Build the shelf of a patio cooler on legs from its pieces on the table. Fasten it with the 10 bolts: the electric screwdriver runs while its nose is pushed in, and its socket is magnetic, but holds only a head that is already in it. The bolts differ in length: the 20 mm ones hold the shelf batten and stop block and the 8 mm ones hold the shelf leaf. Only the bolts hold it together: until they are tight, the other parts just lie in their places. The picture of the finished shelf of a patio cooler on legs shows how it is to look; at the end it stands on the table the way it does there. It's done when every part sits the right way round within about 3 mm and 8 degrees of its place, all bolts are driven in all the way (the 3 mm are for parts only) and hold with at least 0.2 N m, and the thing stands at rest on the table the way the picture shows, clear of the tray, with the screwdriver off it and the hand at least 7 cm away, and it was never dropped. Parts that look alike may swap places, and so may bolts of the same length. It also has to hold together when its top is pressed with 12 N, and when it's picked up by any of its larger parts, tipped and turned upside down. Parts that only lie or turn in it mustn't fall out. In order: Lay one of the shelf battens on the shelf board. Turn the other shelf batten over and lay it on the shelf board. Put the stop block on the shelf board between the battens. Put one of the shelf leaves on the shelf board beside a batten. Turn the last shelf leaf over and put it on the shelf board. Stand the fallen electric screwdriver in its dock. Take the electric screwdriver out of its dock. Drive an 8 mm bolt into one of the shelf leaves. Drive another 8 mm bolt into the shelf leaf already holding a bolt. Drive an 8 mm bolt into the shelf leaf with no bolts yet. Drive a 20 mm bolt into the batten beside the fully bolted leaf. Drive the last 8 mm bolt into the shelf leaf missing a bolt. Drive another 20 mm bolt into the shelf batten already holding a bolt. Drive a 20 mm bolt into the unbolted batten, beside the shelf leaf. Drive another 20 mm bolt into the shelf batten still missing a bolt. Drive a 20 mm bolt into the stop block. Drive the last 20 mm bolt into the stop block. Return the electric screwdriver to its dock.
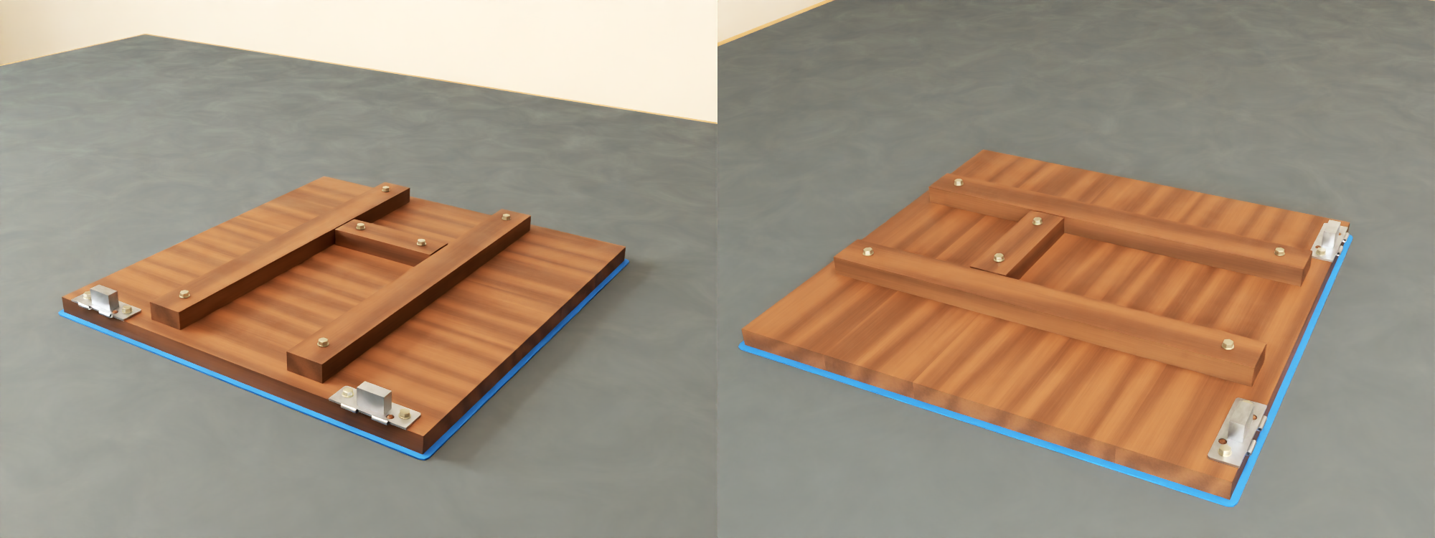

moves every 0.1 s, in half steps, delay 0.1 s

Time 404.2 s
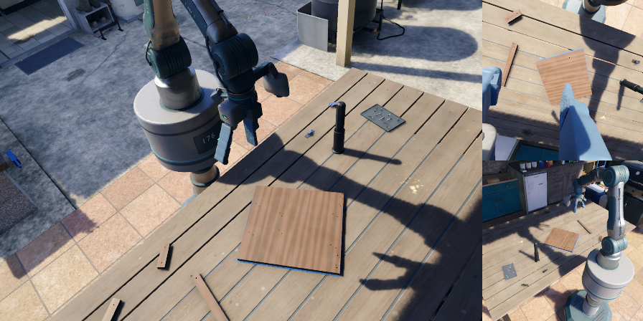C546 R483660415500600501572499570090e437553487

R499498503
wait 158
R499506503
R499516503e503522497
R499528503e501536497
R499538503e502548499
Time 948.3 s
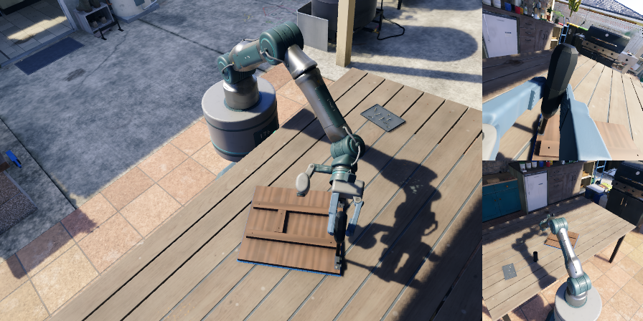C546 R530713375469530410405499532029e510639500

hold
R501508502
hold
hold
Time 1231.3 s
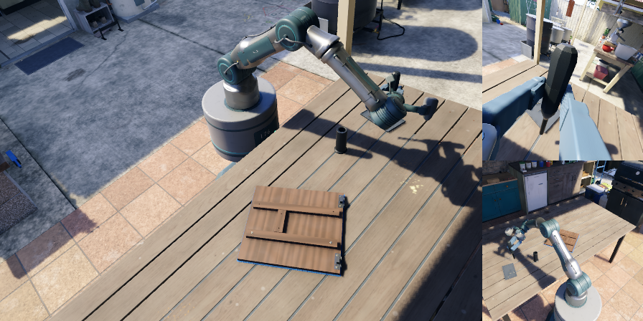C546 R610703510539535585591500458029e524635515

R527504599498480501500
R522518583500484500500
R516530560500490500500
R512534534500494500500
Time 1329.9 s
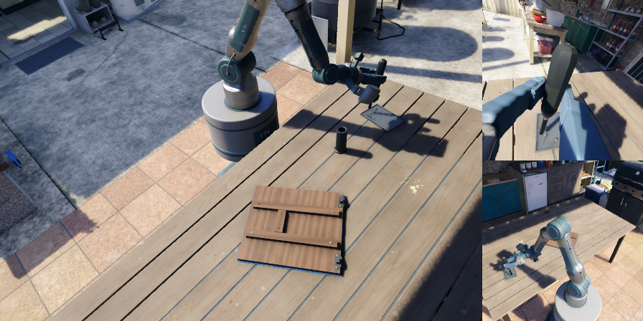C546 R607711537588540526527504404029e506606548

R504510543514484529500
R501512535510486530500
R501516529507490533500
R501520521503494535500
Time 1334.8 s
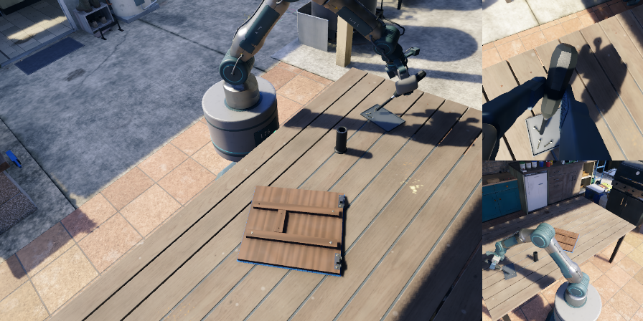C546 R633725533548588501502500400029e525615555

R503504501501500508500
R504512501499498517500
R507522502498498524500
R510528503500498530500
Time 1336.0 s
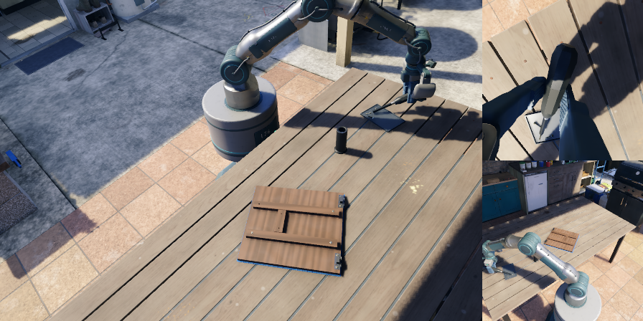C546 R636740534509600500504500400029e545635554

hold
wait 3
R498496501
R498498501
R498500501
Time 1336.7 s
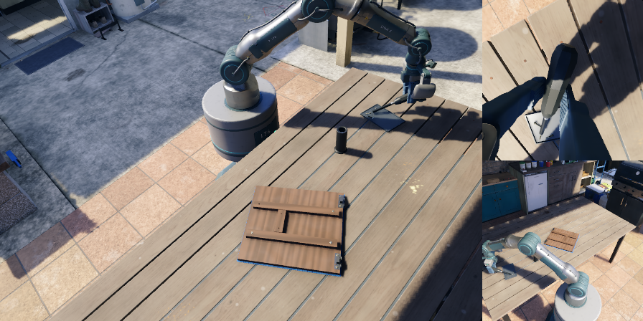C546 R636740533508600500504500400029e546635554

R497500499
R497500499
R497500499
R500502500
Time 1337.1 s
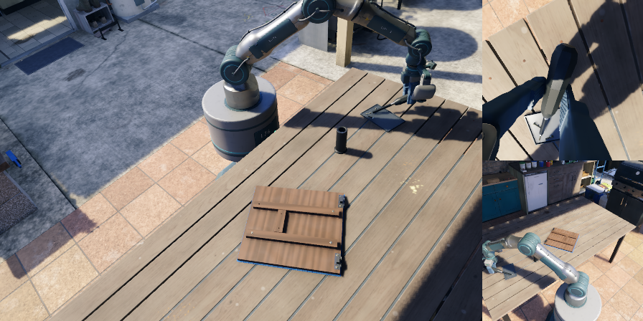C546 R636741533508600500504500400029e546636553

R498494501500500500500
hold
hold
hold
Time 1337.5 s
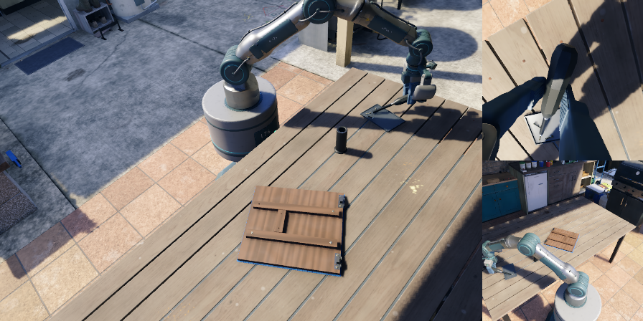C546 R636741533507600500504500400029e547636553

hold
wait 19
R492496501
R487496500
R483494499
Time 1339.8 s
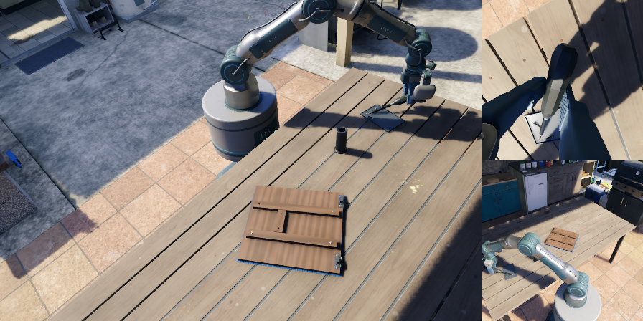C546 R635741533507600500504500400029e546636553

R480494498
R480494498
R482494498500502500500
R485496494500506500500
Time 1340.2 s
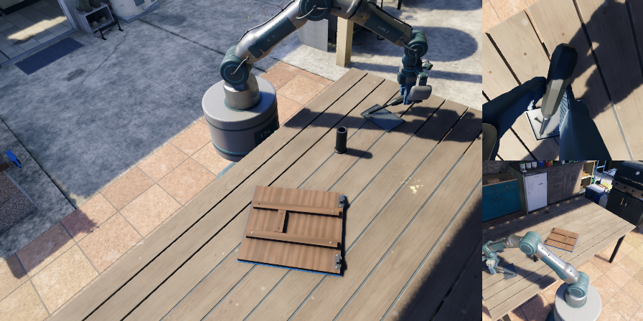C546 R632741533508600500504500400029e544633553

R490496491500510500500
R494496487501514502500
R494496487500512500500
R491496492500508500500
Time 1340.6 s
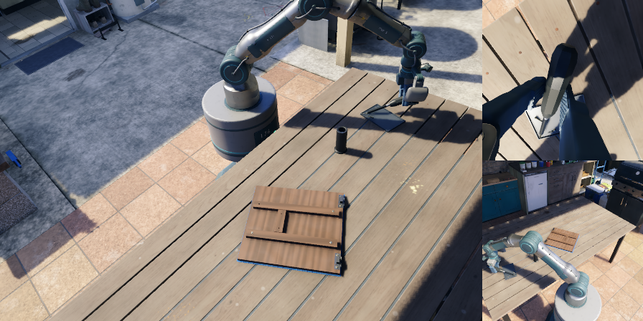C546 R630741531507600500496500400029e543633553

hold
R494496500
hold
hold
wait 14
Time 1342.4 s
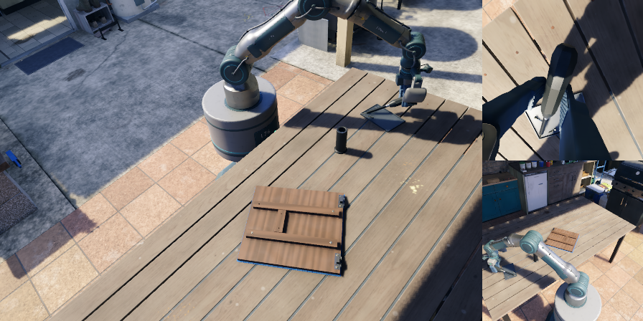C546 R630741530507600499493500400029e543632552

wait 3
R494498502508496499500
R495500504521492499500
R495500504532488500500
R496500506537484498500
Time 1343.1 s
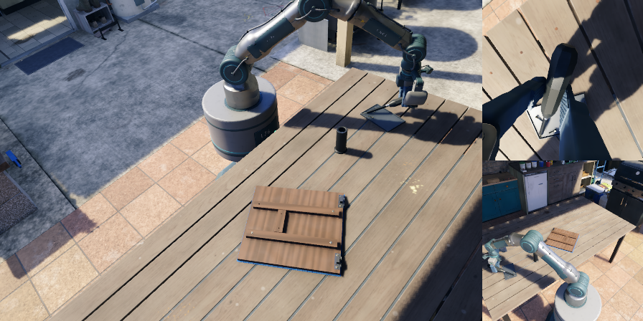C546 R630741531508599509497509400029e543633550

R496500506537484498500
R494500506537484498500
R494500508537484498500
R494498508537484498500
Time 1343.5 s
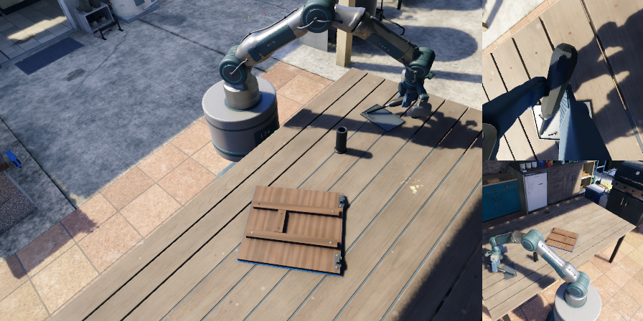C546 R630742532508593535507534406029e545638542

R497498510535484499500
R497498510537484498500
R494498508537484498500
R496498508537484498500
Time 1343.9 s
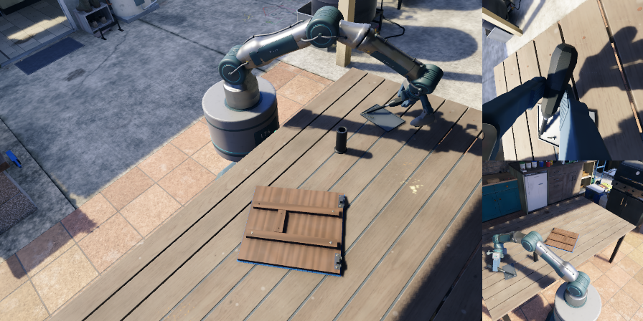C546 R630742534504581558517557420029e548649535

R494496508537484498500
R494496508537484498500
R494494506529488499500
R495496504516492499500
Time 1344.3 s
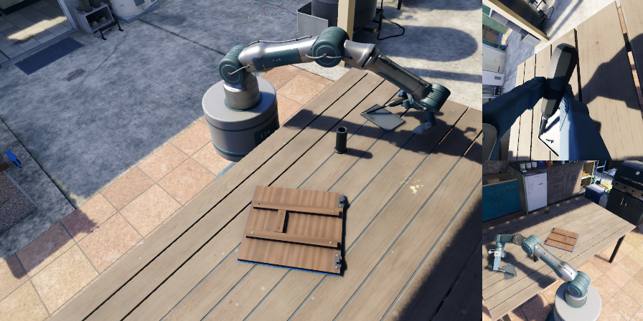C546 R630742535498564577526575438029e552664528

hold
hold
hold
R496496499500500500500
hold
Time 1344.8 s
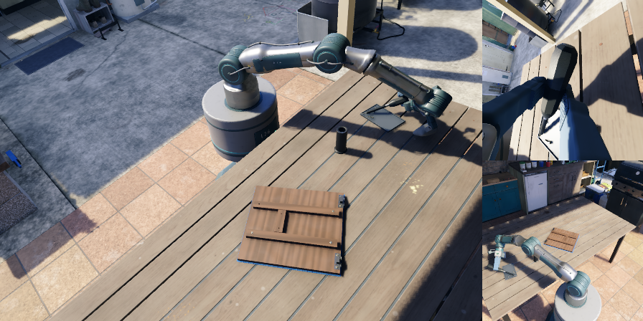C546 R630742535497561580527577442029e553669526

hold
hold
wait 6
R494496502497500499500
R495496497485504501500
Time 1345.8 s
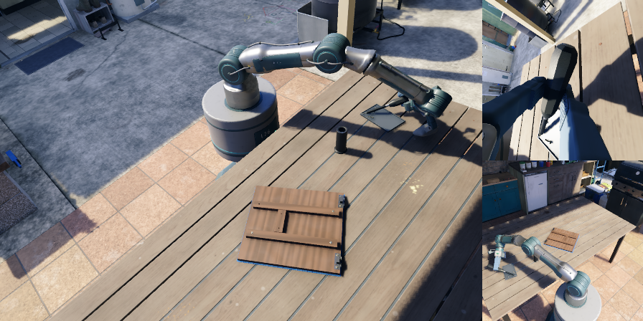C546 R630742535497561579527577442029e553669526

R494496496473510501500
R494496494465514501500
R495496491463514504500
R497496491463512504500
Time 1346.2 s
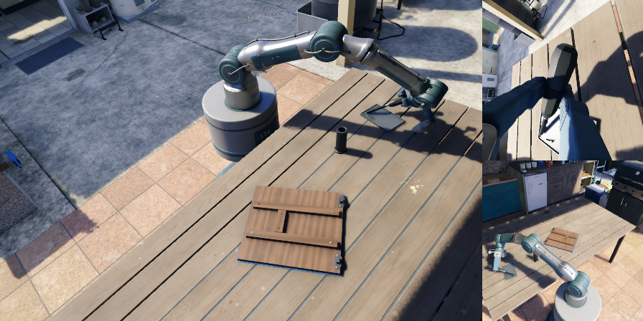C546 R630742535502573569522567429029e550657530

R497496492463512504500
R496492493465514501500
R496492493465514501500
R496492493465514501500
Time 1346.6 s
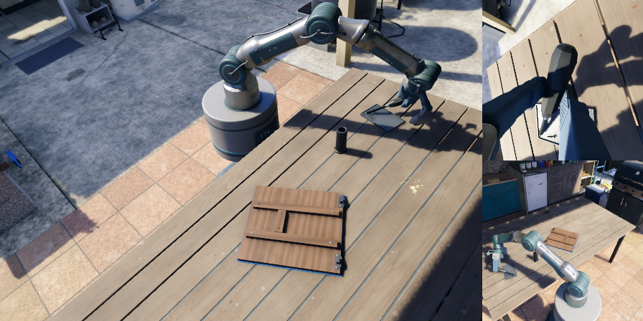C546 R630742533506588547513546412029e547644537

R496494493463514504500
R496492493463514504500
R494492496465514501500
R494492496465514501500
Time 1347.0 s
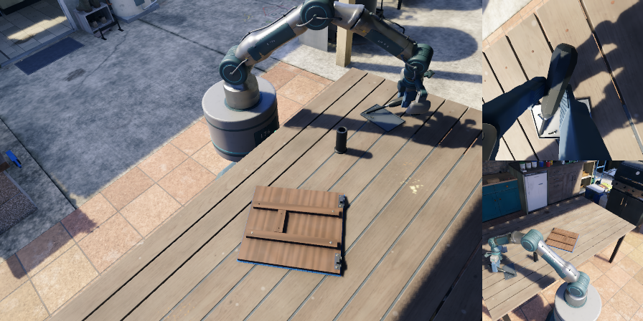C546 R630742531507597522502522402029e544636545

R494492494466514501500
R495494497479510501500
R496496499
hold
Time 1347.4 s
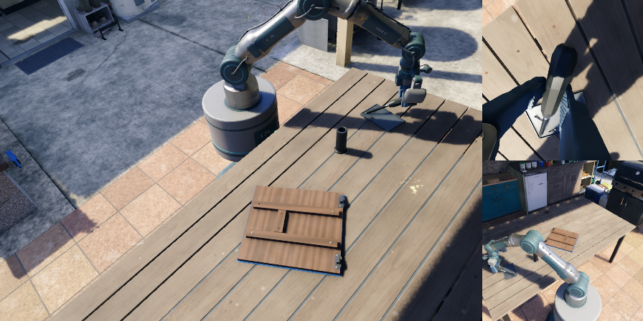C546 R629741530508600500494500400029e543632552

hold
hold
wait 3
R496496501500500500500
hold
